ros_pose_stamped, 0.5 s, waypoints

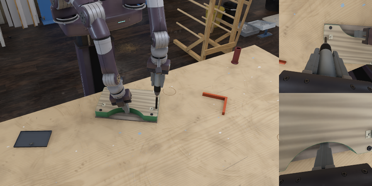R 456 -54 44, -2 31 -95, 48 84 26, 0. L 518 80 201, -3 1 -100, -67 -74 1, 32. Base. Camera 1332 -429 899, -70 36 -62, 46 89 -1
right_pose: {position: {x: 0.4564, y: -0.0543, z: 0.0440}, orientation: {x: -0.244, y: -0.957, z: -0.148, w: 0.046}}
right_gripper: {position: 0.0000}
left_pose: {position: {x: 0.5176, y: 0.0801, z: 0.2005}, orientation: {x: -0.934, y: 0.358, z: 0.017, w: 0.001}}
left_gripper: {position: 0.0318}
base: {forward: 0.0000, left: 0.0000, turn_left: 0.000}

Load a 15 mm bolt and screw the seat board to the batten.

right_pose: {position: {x: 0.4566, y: -0.0544, z: 0.0438}, orientation: {x: -0.244, y: -0.957, z: -0.148, w: 0.047}}
left_pose: {position: {x: 0.5185, y: 0.0803, z: 0.2004}, orientation: {x: -0.934, y: 0.358, z: 0.011, w: 0.005}}
left_gripper: {position: 0.0221}
base: {forward: -0.0001, left: 0.0000, turn_left: 0.000}
